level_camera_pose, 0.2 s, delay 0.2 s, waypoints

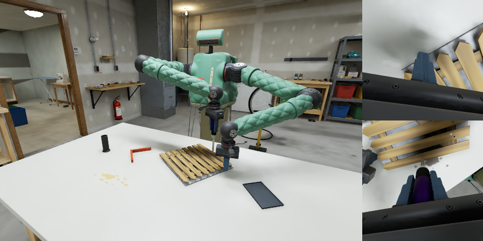R 187 360 953, 2 100 0, -45 1 89, 29. L 230 513 789, 0 100 0, -96 0 29, 0. Base. Camera 539, 0 31 95, 100 0 0
R547590488502600500455501589029 L557628447500600500404500529000 B500500500

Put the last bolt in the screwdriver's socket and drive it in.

R547590488503600501454500589019 L558628448500600500404500529004 B500499500
